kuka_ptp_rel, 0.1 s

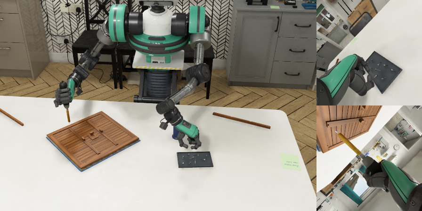R joints -5 36 10 122 -6 -38 -54, 541 -434 195, 63 -77 -4, 75 63 -20, 0, tips 36 65 102, 20 37 70, 5 35 71, -9 29 68, -21 28 67. L joints 60 3 -40 51 -7 -104 100, 630 189 37, 0 5 -100, -19 -98 -5, 2, tips 17 -34 106, 18 -60 108, 6 -44 74, -10 -40 66, -21 -39 60. Torso joints 232. Base. Camera 1854 163 1027, -84 -8 -53, -9 100 0

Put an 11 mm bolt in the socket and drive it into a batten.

R: PTP_REL {A1 -0.01, A2 -0.25, A3 -0.13, A4 -0.49, A5 -0.35, A6 0.53, A7 0.09}
L: GRIP(2.7)
